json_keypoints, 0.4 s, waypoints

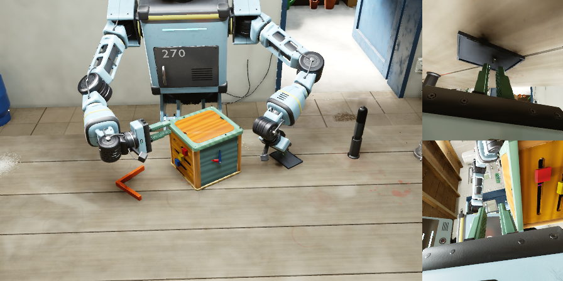R 512 -62 242, -52 85 1, -1 1 -100, 24. L 388 370 36, -42 42 -81, -71 -70 0, 14. Base. Camera 1756 80 1049, -82 1 -57, 2 100 -2
{"right": {"points": [575.3, -164.1, 240.9, 512.5, -62.1, 264.1, 512.2, -61.7, 220.2]}, "left": {"points": [438.0, 320.3, 133.4, 376.1, 358.3, 36.4, 400.3, 382.4, 36.4]}, "base": [0.0, 0.0, 0.000]}

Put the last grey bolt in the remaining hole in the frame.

{"right": {"points": [575.3, -164.1, 241.1, 512.5, -62.1, 264.3, 512.2, -61.7, 220.4]}, "left": {"points": [436.8, 321.4, 113.0, 374.9, 358.8, 15.7, 398.9, 383.0, 15.7]}, "base": [0.1, 0.1, 0.000]}
